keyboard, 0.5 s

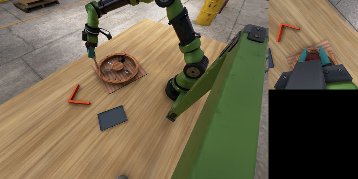R -267 366 507, -39 91 -13, -34 -1 94, 39. Camera 534, 0 83 55, 100 0 0

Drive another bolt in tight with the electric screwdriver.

> x10
